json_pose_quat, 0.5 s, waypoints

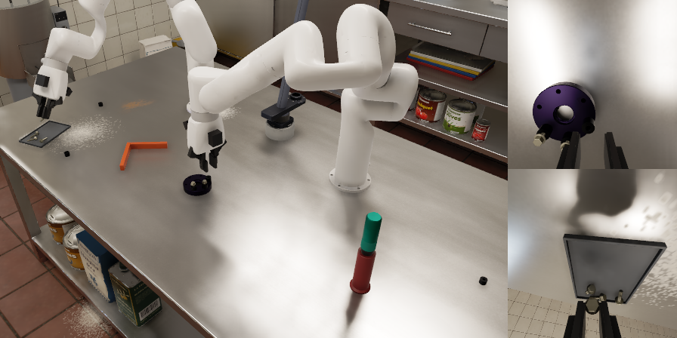R 537 -607 74, 54 13 -83, -38 92 -11, 13. L 361 35 82, 0 1 -100, -99 15 0, 23. Camera 1080 886 861, -59 -55 -59, -68 73 0
{"right": {"position": [0.537, -0.607, 0.074], "rotation": [0.292, -0.203, 0.935, 0.006], "gripper": 0.013}, "left": {"position": [0.361, 0.035, 0.082], "rotation": [0.005, -0.653, 0.758, 0.003], "gripper": 0.023}}

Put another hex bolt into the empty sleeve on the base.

{"right": {"position": [0.489, -0.451, 0.119], "rotation": [0.136, -0.437, 0.889, 0.018], "gripper": 0.000}, "left": {"position": [0.321, 0.208, 0.120], "rotation": [0.004, -0.779, 0.627, 0.003], "gripper": 0.027}}
